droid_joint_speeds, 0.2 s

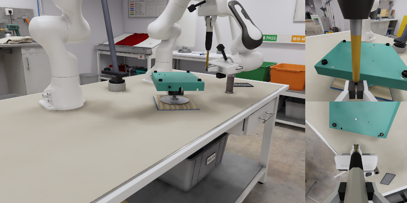R joints -3 28 63 92 -26 73 7, 499 121 372, 2 3 -100, -83 56 0, 28. L joints 6 34 -1 113 62 99 28, 505 130 164, -55 -82 -14, -83 56 0, 2. Camera 1067 -962 345, -61 74 -28, 77 64 2

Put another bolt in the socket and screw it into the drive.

[0.00, 0.00, 0.00, 0.00, 0.00, 0.00, 0.00, 1.00, 0.00, 0.01, 0.01, -0.01, 0.01, 0.01, 0.02, 0.94]
